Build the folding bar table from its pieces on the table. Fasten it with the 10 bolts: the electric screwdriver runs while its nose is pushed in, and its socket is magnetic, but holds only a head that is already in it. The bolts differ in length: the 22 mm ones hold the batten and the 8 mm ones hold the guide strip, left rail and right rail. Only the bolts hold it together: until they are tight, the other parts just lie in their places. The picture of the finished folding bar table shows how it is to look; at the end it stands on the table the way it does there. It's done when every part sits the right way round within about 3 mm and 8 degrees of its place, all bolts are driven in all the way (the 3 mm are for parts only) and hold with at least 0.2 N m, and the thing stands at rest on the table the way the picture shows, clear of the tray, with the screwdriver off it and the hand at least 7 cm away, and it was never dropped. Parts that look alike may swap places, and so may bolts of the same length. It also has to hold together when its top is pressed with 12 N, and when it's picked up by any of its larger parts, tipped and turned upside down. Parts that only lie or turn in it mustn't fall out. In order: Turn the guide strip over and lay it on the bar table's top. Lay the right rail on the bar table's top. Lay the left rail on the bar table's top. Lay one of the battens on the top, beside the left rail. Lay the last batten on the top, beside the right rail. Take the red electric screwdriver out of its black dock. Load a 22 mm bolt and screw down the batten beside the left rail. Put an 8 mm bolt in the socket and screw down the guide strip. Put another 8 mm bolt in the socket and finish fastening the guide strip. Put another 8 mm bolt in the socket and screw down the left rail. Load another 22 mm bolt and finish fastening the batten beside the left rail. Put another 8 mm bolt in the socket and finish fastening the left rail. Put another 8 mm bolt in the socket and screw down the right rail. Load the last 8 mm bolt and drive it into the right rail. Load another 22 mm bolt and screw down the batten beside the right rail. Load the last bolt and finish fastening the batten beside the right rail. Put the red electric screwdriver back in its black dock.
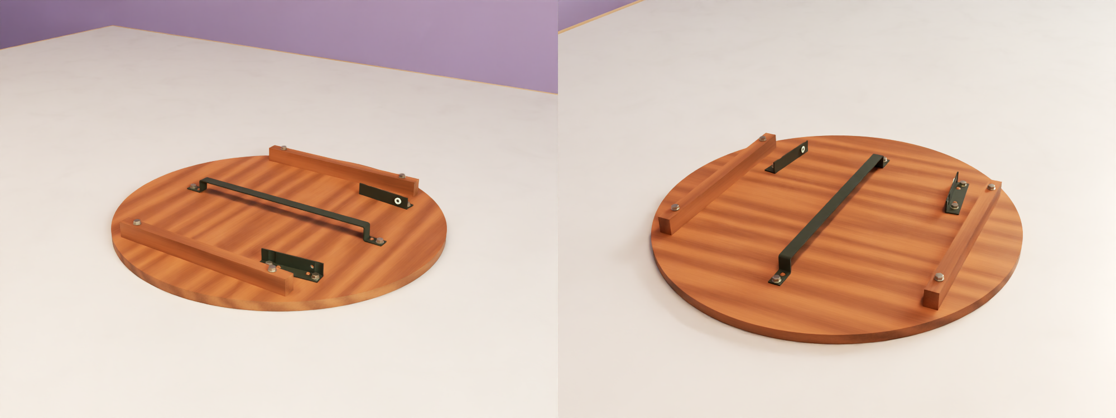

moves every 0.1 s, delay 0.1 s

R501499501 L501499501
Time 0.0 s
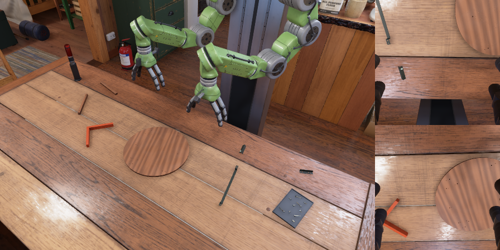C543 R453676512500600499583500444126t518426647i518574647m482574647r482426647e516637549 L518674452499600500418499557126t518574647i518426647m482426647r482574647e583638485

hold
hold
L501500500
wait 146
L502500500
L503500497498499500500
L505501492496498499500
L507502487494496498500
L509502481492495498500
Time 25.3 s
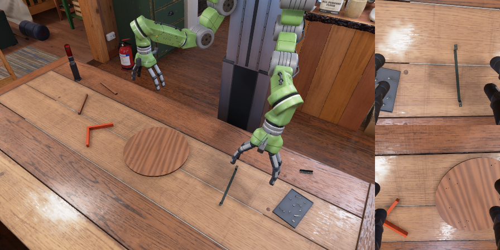C543 R453676512500600499583500444126t518426647i518574647m482574647r482426647e516637549 L553680386472594482416485553115t518566647i518435648m482435648r482565648e590632470

L498541508510495516500t500505499i500493498m500493498r500507498
L498538508509494515500t500514497i500480496m500480496r500520496
L498530507507495512500
L499520506505497508500
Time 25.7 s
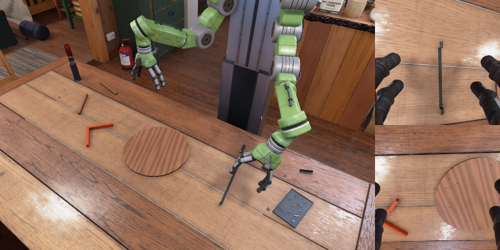C543 R453676512500600499583500444126t518426647i518574647m482574647r482426647e516637549 L552695388455589492418463544105t518563648i518442649m482442649r482558649e592635469

L500510504
L500503502501499502500t500501500
hold
hold
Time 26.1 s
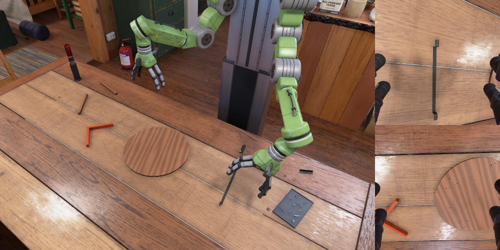C543 R453676512499600499583500444126t518426647i518574647m482574647r482426647e516637549 L552700390449586495420454539120t518568647i518432647m482432647r482568647e592637468

Lt500499500
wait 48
R500500501500501500500
R499500500500504500500
R498499497499508500500
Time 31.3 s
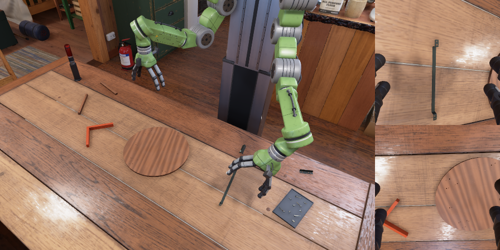C543 R453676512500600499582500443126t518426647i518574647m482574647r482426647e516637549 L552700390449586495420455539119t518568647i518432647m482432647r482568647e592637468

R496499495499514500500
R494499492498521500500
R493499489498527500500
R492499487497531500500
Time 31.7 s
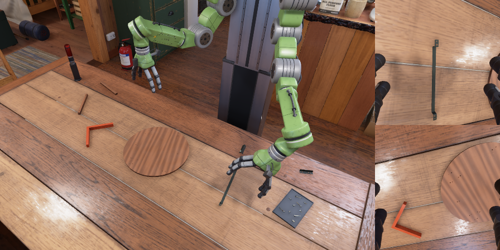C543 R451676509499600497567498426126t518426647i518574647m482574647r482426647e514636548 L552700390449586495420455539119t518568647i518432647m482432647r482568647e592637468

R491499487497534499500
R490499487497535499500
R490499486497534500500
R491499486496534500500
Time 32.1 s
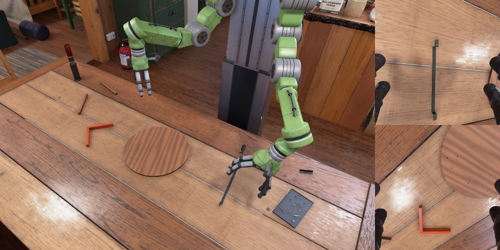C543 R448675503499600495524495403126t518426647i518574647m482574647r482426647e511633546 L552700390449586495420455539119t518568647i518432647m482432647r482568647e592637468

R491499486496534499500
R491499487496535499500
R490498487496535499500
R491498487496534498500
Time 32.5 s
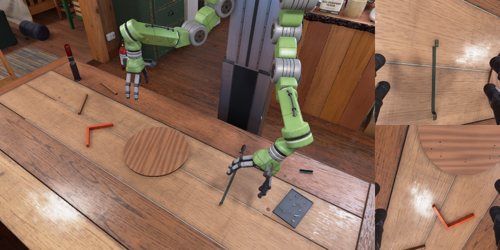C543 R444675496496599490469490406126t518426647i518574647m482574647r482426647e507631543 L552700390449586495420455539119t518568647i518432647m482432647r482568647e592637469

R491498486496534498500
R491499486495535498500
R491499487495535498500e493500495
R491499487495534498500
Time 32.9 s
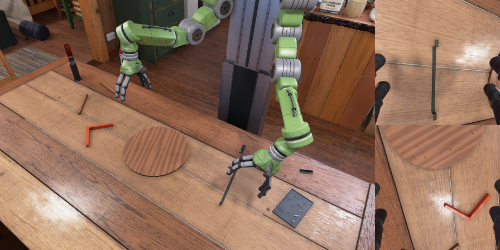C543 R441675490495599487431487429126t518426647i518574647m482574647r482426647e505629541 L552700390449586495420455539119t518568647i518432647m482432647r482568647e592637469

R491498486495534498500
R490498485494534497500
R490499486494534497500
R490499486494534497500
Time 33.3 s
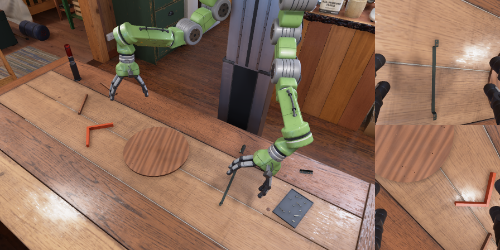C543 R436674482491598483404488477126t518426647i518574647m482574647r482426647e501627538 L552700390449586495420455539119t518568647i518432647m482432647r482568647e592637469

R491499486494534497500
R491499486493534497500
R491499487493533497500
R492499488493530497500
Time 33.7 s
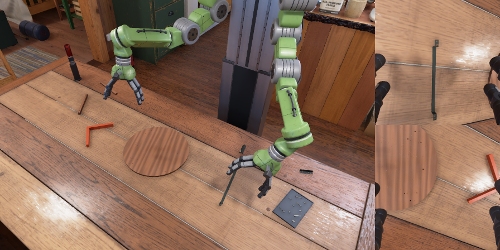C543 R431674476487597480404493526126t518426647i518574647m482574647r482426647e499626536 L552700390449586495420455539119t518568647i518432647m482432647r482568647e593637469

R493499490494525497500
R495499493495520498500
R497499495497514499500
R498499497498508500500
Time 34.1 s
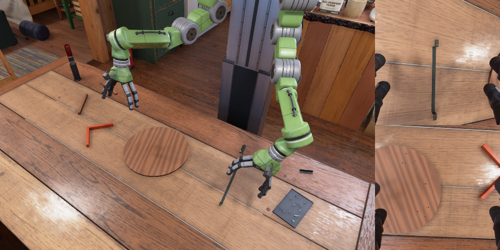C543 R429674471484596477416499554126t518426647i518574647m482574647r482426647e498625535 L552700390449586495420455539119t518568647i518432647m482432647r482568647e592637469

hold
hold
hold
hold
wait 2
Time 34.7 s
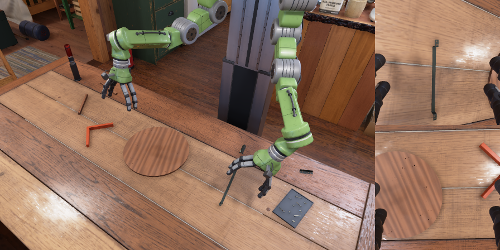C543 R428674471484596477417499556126t518426647i518574647m482574647r482426647e498625534 L552700390449586495420455539119t518568647i518432647m482432647r482568647e592637469

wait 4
L499502502500500498500t500495500i500506500m500506500r500494500
L497507504500501496500t500489500i500511500m500511500r500489500
L493516508500501492500t500489500i500512500m500512500r500488500
L488526513500501487500t500492500i500512500m500512500r500488500
R500499501 L483535517500502482500t500495500i500512500m500512500r500488500
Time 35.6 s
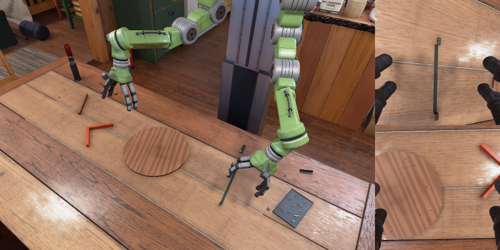C543 R428674471483596477417499556126t518426647i518574647m482574647r482426647e498625534 L550705392456590496417461540097t518557647i518444647m482444647r482556647e590638469

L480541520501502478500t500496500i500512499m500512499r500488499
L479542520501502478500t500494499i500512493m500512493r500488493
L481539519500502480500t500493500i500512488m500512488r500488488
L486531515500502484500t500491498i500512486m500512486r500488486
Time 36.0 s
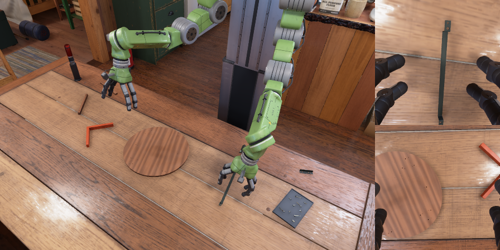C543 R428674471483596477417499556126t518426647i518574647m482574647r482426647e498625534 L543720399481598498411483542078t518551647i518457645m482457645r482543645e585640467

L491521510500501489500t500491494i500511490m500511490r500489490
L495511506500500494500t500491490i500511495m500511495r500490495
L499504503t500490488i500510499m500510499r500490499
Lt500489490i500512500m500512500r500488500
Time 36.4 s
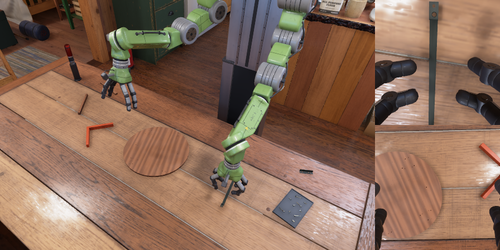C543 R428674471484596477417499556126t518426647i518574647m482574647r482426647e498625534 L539731403499600499410500543048t518538639i518474631m482474631r482527631e578640464

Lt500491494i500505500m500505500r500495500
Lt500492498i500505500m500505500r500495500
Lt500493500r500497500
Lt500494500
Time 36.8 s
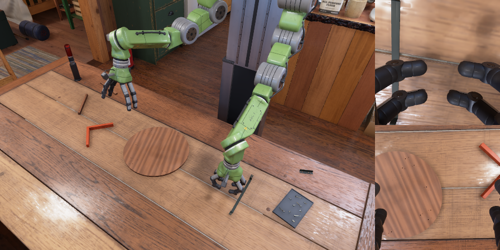C543 R428674471484596477417499556126t518426647i518574647m482574647r482426647e498625534 L539731403499600499410499543029t518527631i518481631m482481631r482519631e578640464

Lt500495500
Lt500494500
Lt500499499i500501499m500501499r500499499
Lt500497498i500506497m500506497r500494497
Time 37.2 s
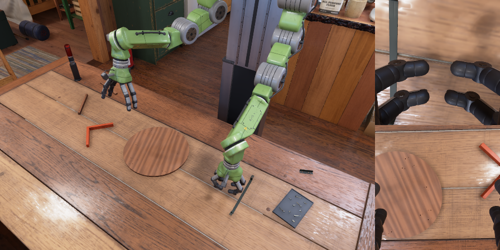C543 R428674471484596477417499556126t518426647i518574647m482574647r482426647e498625534 L539731403499600499410499543020t518519631i518483631m482483631r482516631e578640464

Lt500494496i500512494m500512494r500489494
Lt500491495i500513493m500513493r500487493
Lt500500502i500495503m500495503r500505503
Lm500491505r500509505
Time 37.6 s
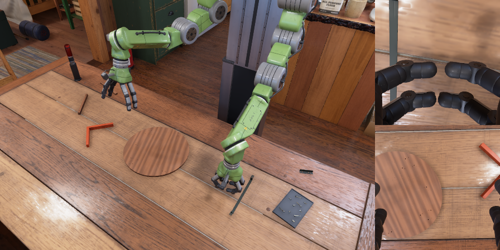C543 R428674471484596477417499556126t518426647i518574647m482574647r482426647e498625534 L539731403499600499410499543003t518513627i518493626m482493626r482507626e578640464

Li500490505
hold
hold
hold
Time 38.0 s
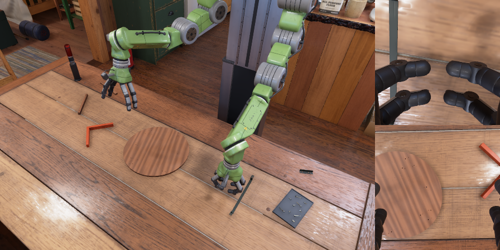C543 R428674471484596477417499556126t518426647i518574647m482574647r482426647e498625534 L539731403499600499410499543016t518516631i518484631m482485631r482516631e578640464

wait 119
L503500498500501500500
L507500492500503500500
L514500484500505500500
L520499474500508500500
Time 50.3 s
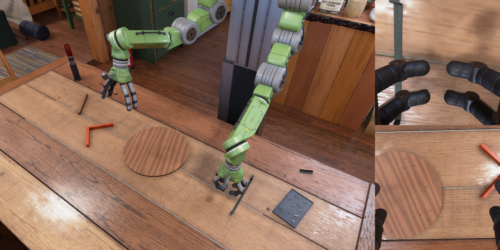C543 R428674471484596477417499556126t518426647i518574647m482574647r482426647e498625534 L542731400499600499412499547016t518516631i518484631m482484631r482516631e578640462

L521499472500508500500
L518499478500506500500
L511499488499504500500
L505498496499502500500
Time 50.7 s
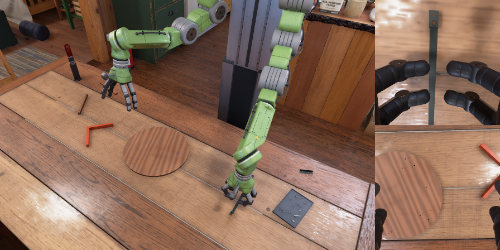C543 R428674471484596477417499556126t518426647i518574647m482574647r482426647e498625534 L548731390498600499416499554016t518516631i518484631m482484631r482516631e579639455

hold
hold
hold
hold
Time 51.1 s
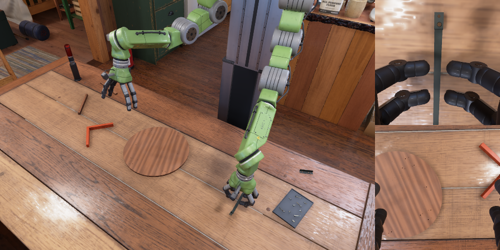C543 R428674471484596477417499556126t518426647i518574647m482574647r482426647e498625534 L549731390498600499416499555016t518516631i518484631m482484631r482516631e579639455

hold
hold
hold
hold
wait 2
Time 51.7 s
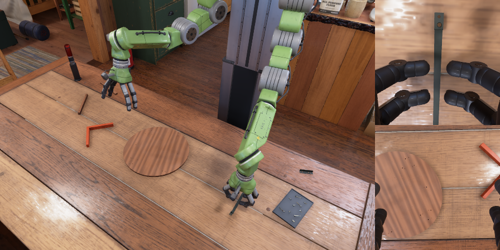C543 R428674471484596477417499556126t518426647i518574647m482574647r482426647e498625534 L549731390498600499416499555016t518516631i518484631m482484631r482516631e579639455

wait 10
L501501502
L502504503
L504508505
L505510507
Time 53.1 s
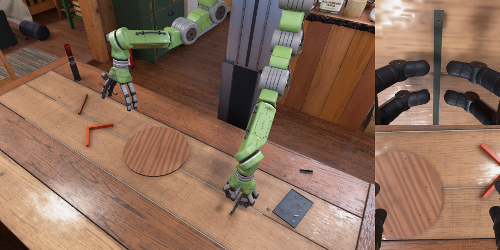C543 R428674471484596477417499556126t518426647i518574647m482574647r482426647e498625534 L549733391498600499416499555016t518516631i518484631m482484631r482516631e579639456

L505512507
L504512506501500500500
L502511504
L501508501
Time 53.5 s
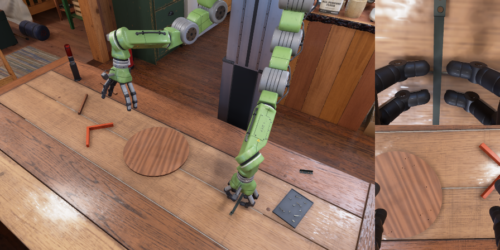C543 R428674471484596477417499556126t518426647i518574647m482574647r482426647e498625534 L551738393499600500416499555016t518516631i518484631m482484631r482516631e579640456

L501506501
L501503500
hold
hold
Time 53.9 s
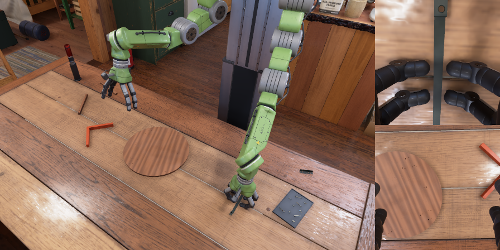C543 R428674471484596477417499556126t518426647i518574647m482574647r482426647e498625534 L551739393498600500416499555016t518516631i518484630m482485631r482516631e579641455

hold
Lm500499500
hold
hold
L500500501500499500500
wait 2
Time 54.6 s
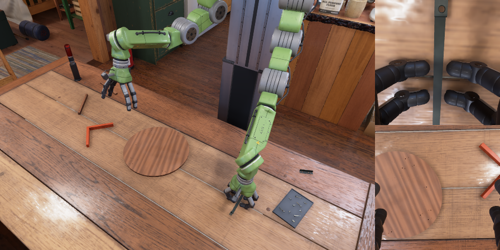C543 R428674471484596477417499556126t518426647i518574647m482574647r482426647e498625534 L551739393498600500416499554016t518516631i518484630m482484630r482516631e579641455

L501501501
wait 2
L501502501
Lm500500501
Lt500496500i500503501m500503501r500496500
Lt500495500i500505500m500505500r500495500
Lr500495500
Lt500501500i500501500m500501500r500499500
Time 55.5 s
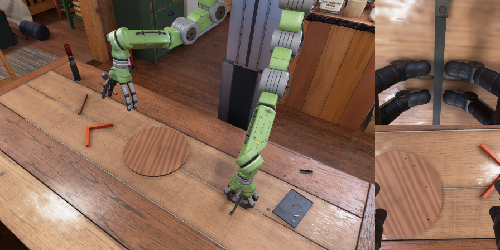C543 R428674471484596477417499556126t518426647i518574647m482574647r482426647e497625534 L551739393498600500416499554011t518513630i518486630m482486630r482513630e579641455

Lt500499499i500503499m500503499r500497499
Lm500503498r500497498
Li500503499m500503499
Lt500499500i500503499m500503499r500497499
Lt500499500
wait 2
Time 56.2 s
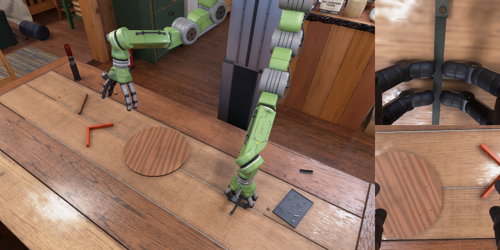C543 R428674471484596477417499556126t518426647i518574647m482574647r482426647e498625534 L551740393498600500416499554005t518511629i518490629m482489629r482510630e579641455

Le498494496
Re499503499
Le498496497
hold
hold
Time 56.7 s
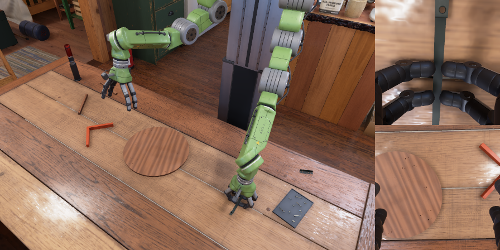C543 R428674471484596477417499556126t518426647i518574647m482574647r482426647e497625534 L551740393498600500416499554005t518511630i518490629m482489629r482510630e578639454

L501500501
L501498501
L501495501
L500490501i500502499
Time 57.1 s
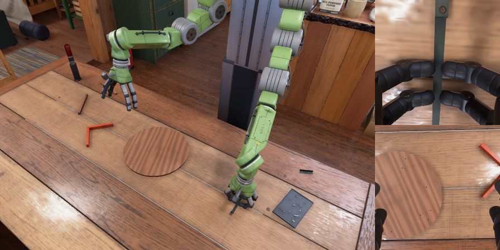C543 R428674471484596477417499556126t518426647i518574647m482574647r482426647e497625534 L551740393499600500416499554005t518511630i518490629m482489629r482510630e579639454

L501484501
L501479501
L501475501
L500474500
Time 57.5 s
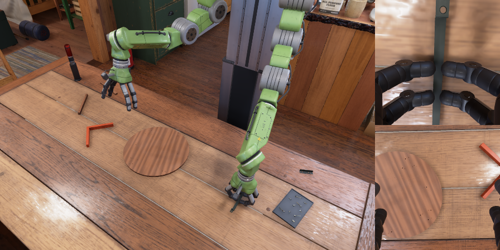C543 R428674471484596477417499556126t518426647i518574647m482574647r482426647e498625534 L551733394498600500416499554005t518511630i518490629m482490630r482511630e580638458

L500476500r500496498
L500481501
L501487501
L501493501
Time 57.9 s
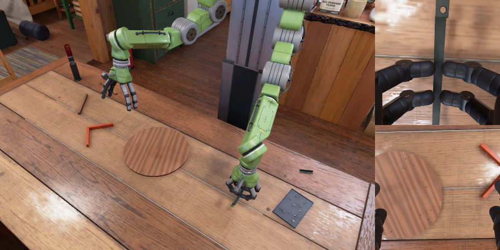C543 R428674471484596477417499556126t518426647i518574647m482574647r482426647e498625534 L551724393498600499416499554005t518511630i518490629m482490630r482510630e581636460

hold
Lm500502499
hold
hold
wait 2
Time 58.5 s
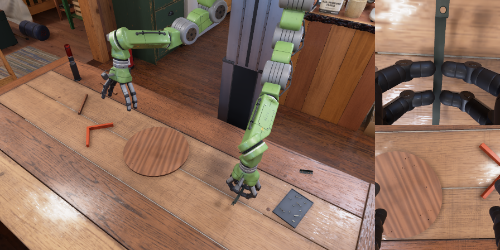C543 R428674471484596477417499556126t518426647i518574647m482574647r482426647e498625534 L551723393498600500416499554005t518511630i518490629m482490630r482510630e581636460

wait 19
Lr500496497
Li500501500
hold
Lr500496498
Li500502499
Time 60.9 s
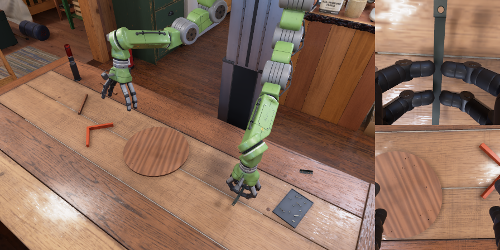C543 R428674471484596477417499556126t518426647i518574647m482574647r482426647e498625534 L551723393498600500416499554005t518510630i518490630m482489630r482510629e581636460

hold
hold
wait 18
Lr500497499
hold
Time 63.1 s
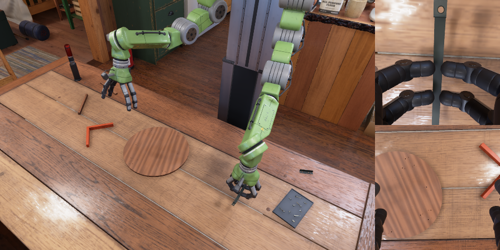C543 R428674471484596477417499556126t518426647i518574647m482574647r482426647e498625534 L551723393498600500416499554005t518510630i518490630m482489630r482510630e581636460

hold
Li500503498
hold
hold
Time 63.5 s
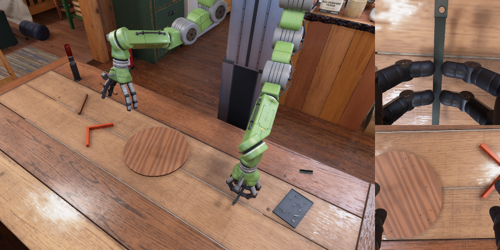C543 R428674471484596477417499556126t518426647i518574647m482574647r482426647e498625534 L551723393498600500416499554005t518511630i518490630m482489630r482510630e581636460

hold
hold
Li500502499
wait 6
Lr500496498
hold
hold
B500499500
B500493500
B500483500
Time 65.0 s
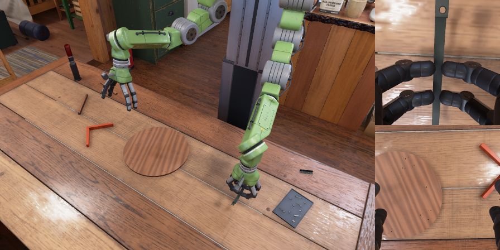C543 R428674471484596477417499556126t518426647i518574647m482574647r482426647e497625534 L551723394498600500416499554005t518511630i518490630m482489630r482510630e581636460

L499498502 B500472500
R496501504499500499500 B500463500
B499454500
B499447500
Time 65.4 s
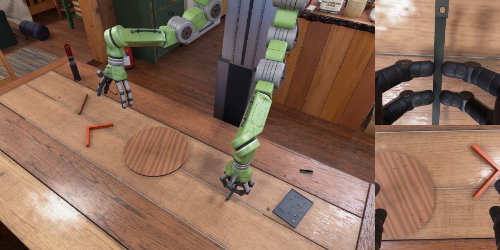C543 R419674478484596477417499556126t518426647i518574647m482574647r482426647e485625543 L541723400498600500416498554005t518511630i518490630m482489630r482510630e569636469

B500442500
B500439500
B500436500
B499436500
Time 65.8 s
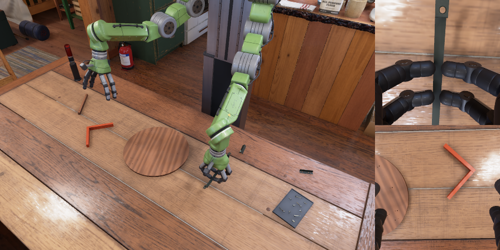C543 R398674492484596477417500556126t518426647i518574647m482574647r482426647e465625557 L521723415498600500416499554005t518511630i518490630m482489630r482510630e548636483

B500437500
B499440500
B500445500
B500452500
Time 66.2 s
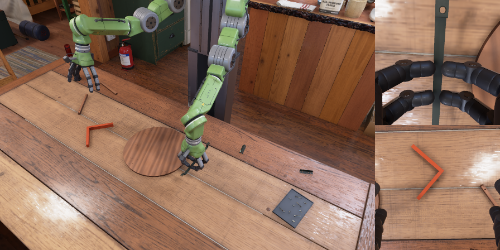C543 R379674505484596477417500556126t518426647i518574647m482574647r482426647e449625569 L502723428499600500416499554005t518511630i518490630m482489630r482510630e532636494

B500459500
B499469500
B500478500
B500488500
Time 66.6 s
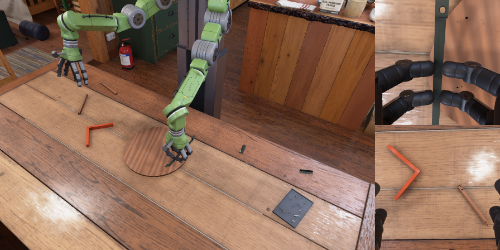C543 R364674516484596476417500556126t518426647i518574647m482574647r482426647e433625580 L487722439499600500416499554005t518511630i518490630m482489630r482510630e517636505

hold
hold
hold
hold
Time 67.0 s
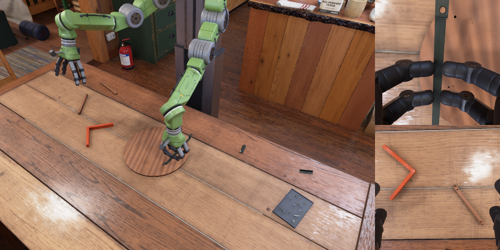C543 R363674517484596477417500556126t518426647i518574647m482574647r482426647e432625580 L485723440499600500416499554005t518511630i518490630m482489630r482510630e516636506

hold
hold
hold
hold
